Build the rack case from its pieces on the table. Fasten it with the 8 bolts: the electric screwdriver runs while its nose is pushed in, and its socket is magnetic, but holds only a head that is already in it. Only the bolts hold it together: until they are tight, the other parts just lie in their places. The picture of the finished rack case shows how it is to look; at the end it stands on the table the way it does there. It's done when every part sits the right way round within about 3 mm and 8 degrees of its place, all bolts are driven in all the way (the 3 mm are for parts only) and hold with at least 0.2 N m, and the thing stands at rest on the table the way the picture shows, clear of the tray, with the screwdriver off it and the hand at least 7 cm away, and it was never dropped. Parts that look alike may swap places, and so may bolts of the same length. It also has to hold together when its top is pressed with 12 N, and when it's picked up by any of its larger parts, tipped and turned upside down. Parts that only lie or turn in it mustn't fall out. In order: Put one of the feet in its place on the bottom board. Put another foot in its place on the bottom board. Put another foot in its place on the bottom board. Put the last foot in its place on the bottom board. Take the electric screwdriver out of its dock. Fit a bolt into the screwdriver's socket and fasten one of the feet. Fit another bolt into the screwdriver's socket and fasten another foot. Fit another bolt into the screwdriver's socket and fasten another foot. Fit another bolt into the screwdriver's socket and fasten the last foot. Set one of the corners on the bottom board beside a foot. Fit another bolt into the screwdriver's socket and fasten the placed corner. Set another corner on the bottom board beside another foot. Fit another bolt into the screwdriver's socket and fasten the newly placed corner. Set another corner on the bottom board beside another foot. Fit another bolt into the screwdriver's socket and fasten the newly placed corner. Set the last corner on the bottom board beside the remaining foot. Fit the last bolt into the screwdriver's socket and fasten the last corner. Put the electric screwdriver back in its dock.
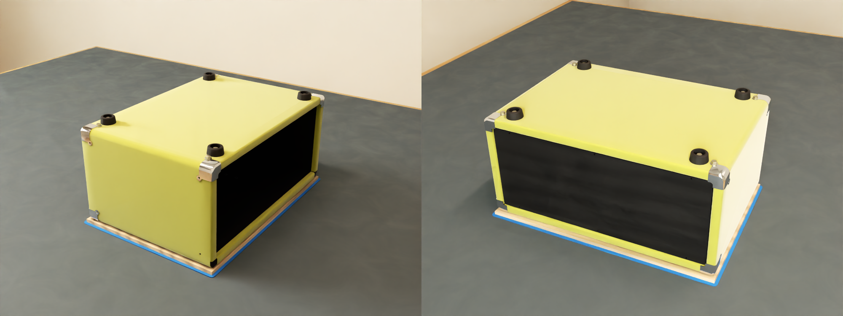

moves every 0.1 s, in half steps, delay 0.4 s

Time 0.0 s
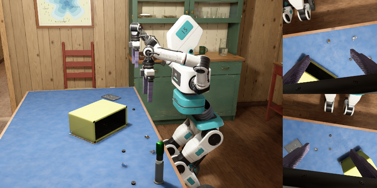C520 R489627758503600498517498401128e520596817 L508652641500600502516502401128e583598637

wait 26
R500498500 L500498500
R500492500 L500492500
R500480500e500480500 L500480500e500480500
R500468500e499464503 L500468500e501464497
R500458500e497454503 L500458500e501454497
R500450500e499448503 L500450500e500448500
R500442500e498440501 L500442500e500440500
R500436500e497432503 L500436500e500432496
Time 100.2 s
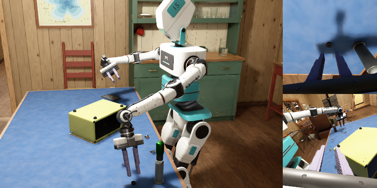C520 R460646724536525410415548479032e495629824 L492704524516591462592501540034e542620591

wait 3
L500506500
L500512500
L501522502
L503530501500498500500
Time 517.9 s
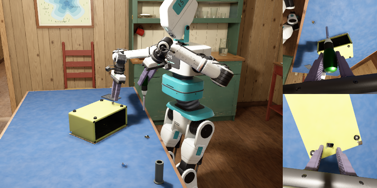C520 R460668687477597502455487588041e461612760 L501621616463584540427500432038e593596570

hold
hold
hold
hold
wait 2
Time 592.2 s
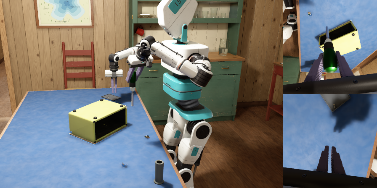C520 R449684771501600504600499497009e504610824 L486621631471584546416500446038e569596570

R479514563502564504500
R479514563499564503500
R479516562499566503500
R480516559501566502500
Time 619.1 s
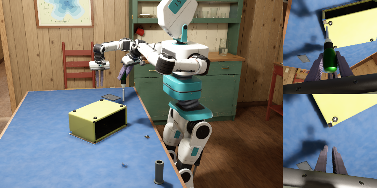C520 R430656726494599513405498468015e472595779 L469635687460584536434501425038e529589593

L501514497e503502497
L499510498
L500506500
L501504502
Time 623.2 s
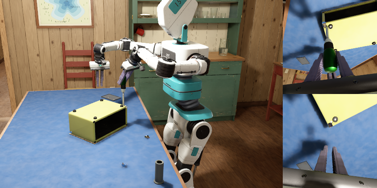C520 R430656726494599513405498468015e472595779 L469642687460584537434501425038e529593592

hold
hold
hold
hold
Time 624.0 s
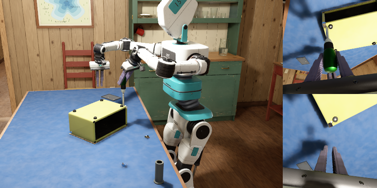C520 R430656726494599513405498468015e472595779 L469643687460584536434501425038e529593592

hold
hold
hold
hold
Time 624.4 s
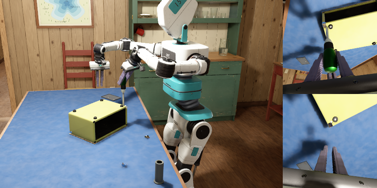C520 R430656726494599513405498468015e472595779 L469643687460584536434501425038e529593592

hold
hold
L501508497
hold
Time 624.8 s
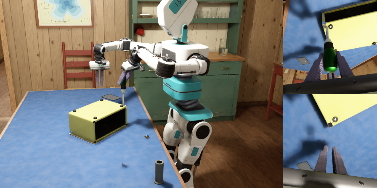C520 R430656726494599513405498468015e472595779 L469643687460584536434501425038e529593592

hold
L500508500
hold
hold
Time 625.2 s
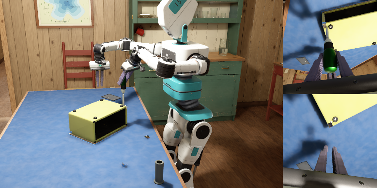C520 R430656726494599513405498468015e472595779 L469643687460584537434501425038e529593592

hold
L499508498
hold
hold
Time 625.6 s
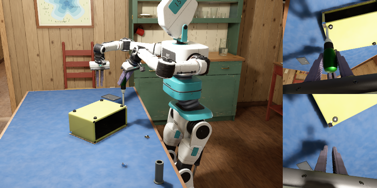C520 R430656726494599513405498468015e472595779 L469643687460584536434501425038e529593592

hold
L501508497
hold
hold
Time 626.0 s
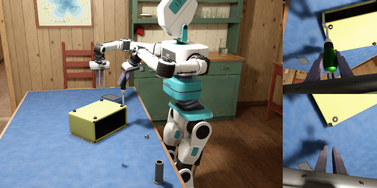C520 R430656726494599513405498468015e472595779 L469643687460584537434501425038e529594592

hold
L499508498
hold
L500510500
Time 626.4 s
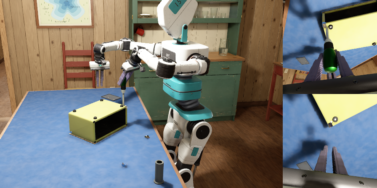C520 R430656726494599513405498468015e472595779 L469643687460584536435501424038e529594592

hold
hold
hold
hold
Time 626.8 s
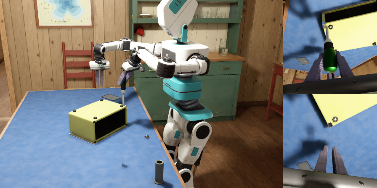C520 R430656726494599513405498468015e472595779 L469644687460584537434501425038e529594592

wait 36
L499508498
L499504498
L499500498
L501492497
L501480497
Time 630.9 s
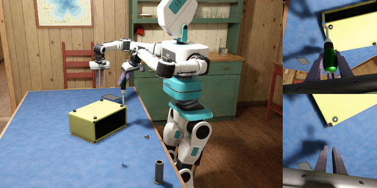C520 R430656726494599513405498468015e472595779 L469644687460584536434501425038e529594592

L499458498
L500440500e499462507
L501438502
L501442502
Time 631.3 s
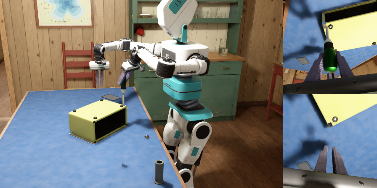C520 R430657726494599513405498468015e472595779 L469642687460584537434501425038e529593592

L500454500
L498466501
hold
L501494502
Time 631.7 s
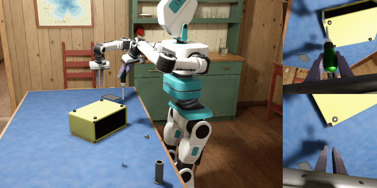C520 R430656726494599513405498468015e472595779 L469629687461585536434501425038e529586594

hold
hold
hold
B500500501
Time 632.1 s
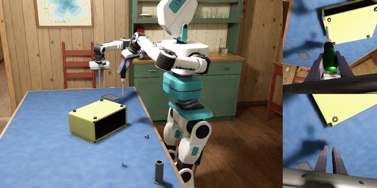C520 R430656726494599513405498468015e472595779 L469625687460584536434501425038e529584594

R499500494500498500500 L501500493500498500500 B500500509
R498500475502494499500 L505498481500494500500 B500500524
R497500449502490499500 L508498464501490502500 B500500541
R497500434501488502500 L514498452501488502500 B500500555
R501498436501488502500 L517498453500490500500 B500500563
R505498452500490500500 L516498467499492498500 B500500565
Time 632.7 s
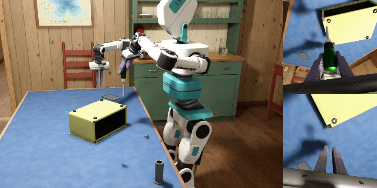C520 R429656719493599513407498464015e469595773 L470625682459585534438501422038e534584592

R504500474 L510498483499494498500 B500500562
R501500497 L502498499500498500500 B500500554
R495500519498504501500 L493498514500504500500e493494505 B500500542
R489500540498508501500 L483498527500508500500 B500500527
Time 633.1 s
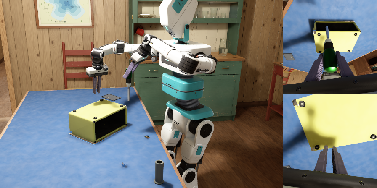C520 R432656679490599511420499440015e460595740 L480625654451584522460501408038e563585581

R483500555498510501500e488496553 L475498537500510500500
R479500563500512500500 L472500541498512501500
R484500555500510500500 L476500534498510501500
R494500531500506500500 L486498519500506500500
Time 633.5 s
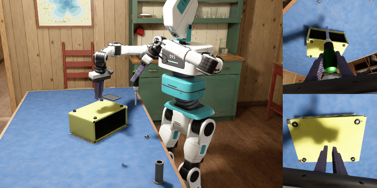C520 R436656663489599510427498432015e456595727 L487625643449584516471501404038e578584581

R500500511
R501500502 L503498501
L501498502
hold
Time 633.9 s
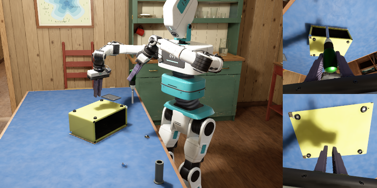C520 R433656674489599510422498437015e454595737 L482625650450585519464500407038e571583584

R501500502
hold
R500500500
hold
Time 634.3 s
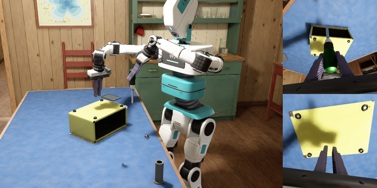C520 R433656674489599510422498437015e454595737 L482625650450584520464501407038e571583584

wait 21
R506500498500498500529 L503498497
R515500495500490500500 L510498487
R531500491499482498500 L521496473
R550506485497474499500 L534496457
R569512479497468499500 L545494443
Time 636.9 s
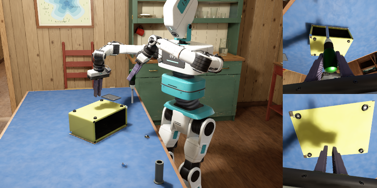C520 R433656674489599510423498437015e454595737 L482625650450584520464500407038e571583584

R585518474499462498500 L550494430
R593524473499462498500 L554494424500502500500
R593528473500464500500e502508475 L558494423e590514481
R592530471500464500500 L558494423
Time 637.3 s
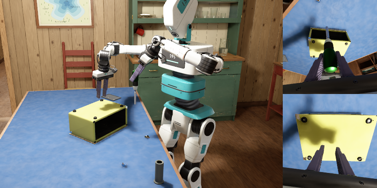C520 R443658671488599506436497423044e453596738 L489624641450584520464500407038e581586579

R595532472499466498500 L557494425
R593536473497466499500 L554496424
R588538473498466501500 L554496422499502498500
R590540472500466500500e516514445 L556494423500502500500
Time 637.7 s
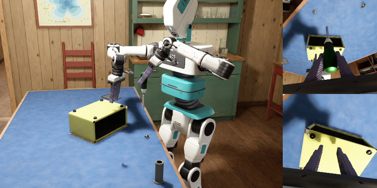C520 R463664665486599503461497408044e454598732 L502623624450584520463500407038e601590575

R591540474501466502500 L556496423e572508510
R587540475499466503500 L551496428
R585544474499466503500 L545494437
R583552475501464502500 L536496452
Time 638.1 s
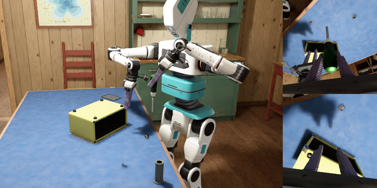C520 R483672658486599498486496401044e457602721 L514622607450584521462500407038e617594575

R580552474501462502500 L524496466
R573552477499464503500 L516498482
R560552483500466504500 L508498492
R545546487500472504500
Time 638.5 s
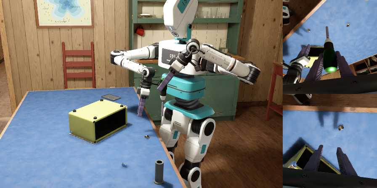C520 R502682652484599495513497401044e464607707 L524622593450584521462500407038e629595578

R526534491499480503500
R514520496500488500500
hold
hold
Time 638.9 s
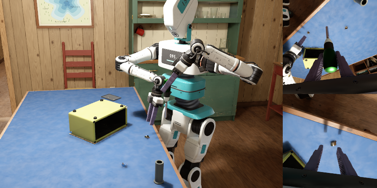C520 R515693648482598491537498407044e472613697 L526622591450584520463500407038e630596578

R500500500
hold
hold
hold
hold
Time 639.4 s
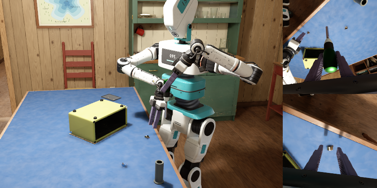C520 R517696647483598490542498409044e473615696 L526622591450584520463500407038e630596578

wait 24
R500500500500498500500 B500500503
R505500496 L509498496 B500500513
R512500488500494500500 L525498492500496500500 B500500528
R523500482500490500500 L542498486501490502500 B500500542
R528498479500488500500 L549498483501488502500 B500500553
R527498482500490500500 L549498487500490500500 B500500562
R522500486500492500500 L541498493499492498500 B500500568
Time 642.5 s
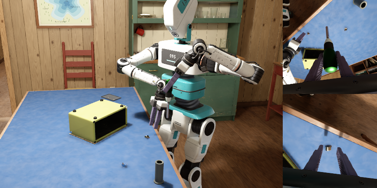C520 R521696644484598489548498412044e474615691 L533622588449584518468500405038e638596581

R518500490498492501500 L532498497499494498500 B500500571
R513500494 L520498500500496500500 B500500571
B500500567
R498500501 L496498500 B500500561
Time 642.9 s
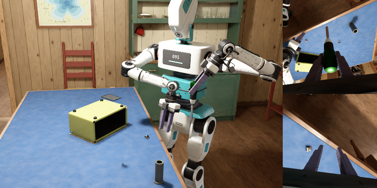C520 R539696631487598485569498428044e484616669 L566622580446584503494500400038e668597601

R490500502500504500500 L484498498500502500500 B500500552
R482500503500506500500e486492504 L472498497500506500500 B500500541
R475500507500508500500 L461498495500508500500 B500500528
R468500507500510500500 L453500492500510500500 B500500513
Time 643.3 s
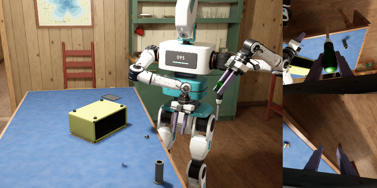C520 R557696624491598482584498445044e495616650 L595622581446584491516500401038e690597624

R466500508500512500500 L450500491500512500500
R470500506499510498500 L456498493499510498500
R480500504500506500500 L470498496500506500500
R493500503 L487498499
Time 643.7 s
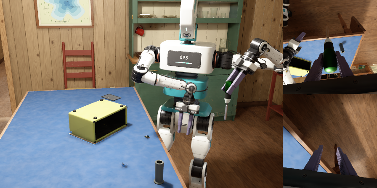C520 R560696624491598482585498448044e496615644 L598622581447584490519500402038e692596628

R498500501500502500500
hold
hold
L498496501
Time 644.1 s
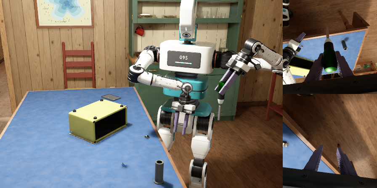C520 R555696625490598482582498443044e492615645 L591622580446584493514500401038e688596622

hold
L500498500
hold
hold
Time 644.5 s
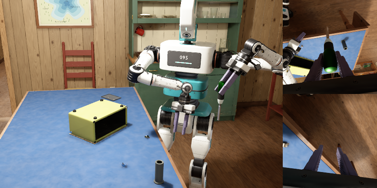C520 R555696625490598482582498443044e492615645 L591622581446584493514500401038e688596622

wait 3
R498500501501496502496
R494500502503488503500
R488502503506478504500
R483504505509466507500
R478504510514452512500
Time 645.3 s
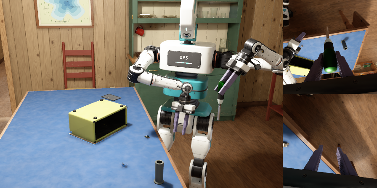C520 R555696625490598482583498444044e492615645 L591622580446584493514500401038e688596622

R476504510516442513496
R474504509518438512500
R474504509518436512496e495476498
R475504508520436511500
